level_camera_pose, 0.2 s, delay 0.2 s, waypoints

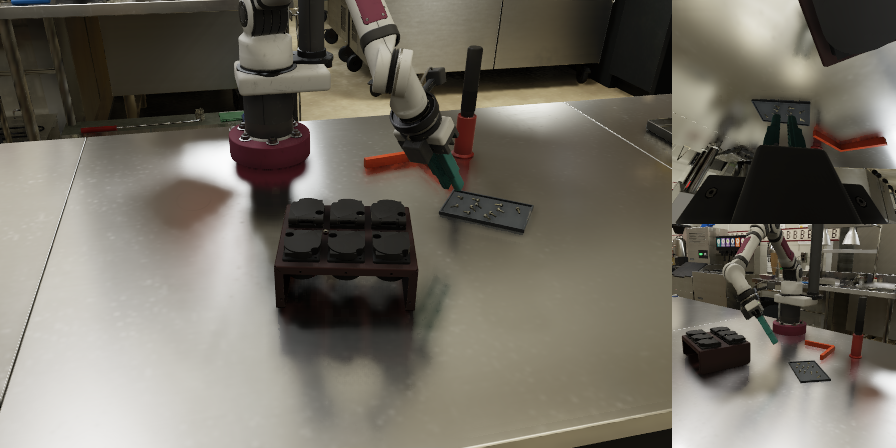R 187 433 871, 46 83 33, -76 17 62, 10. Camera 531, 0 51 86, 100 -1 0
R547608468546583533424517562010

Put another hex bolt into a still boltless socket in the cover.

R564616478517597518405511530010
